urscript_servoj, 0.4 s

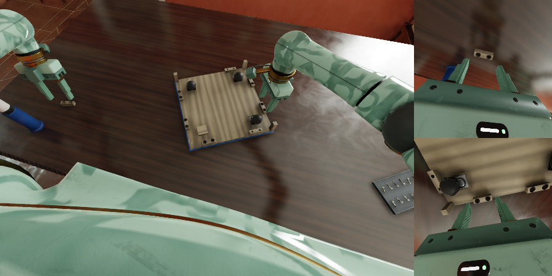R joints 77 10 -84 59 101 -97 138, 569 -66 813, 0 1 -100, 86 52 1, 54. L joints 61 64 -63 40 118 -111 -153, 380 641 813, -29 -10 -95, 30 -95 0, 62. Torso joints 307. Base. Camera 138 18 1321, 42 13 -90, 29 -96 0
servoj([1.3442, 0.1737, -1.4627, 1.0369, 1.7564, -1.6992, 2.4135]) # right
rq_move(130) # right
servoj([1.0568, 1.1100, -1.0918, 0.6929, 2.0638, -1.9319, -2.6781]) # left
rq_move(112) # left
set_torso([0.307])
set_base([0.000, 0.000, 0.0000])

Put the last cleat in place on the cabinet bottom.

servoj([1.3442, 0.1744, -1.4628, 1.0382, 1.7562, -1.6992, 2.4141]) # right
servoj([1.0481, 1.0397, -1.0852, 0.5638, 2.0156, -1.8762, -2.7698]) # left
set_base([0.000, 0.000, 0.0001])
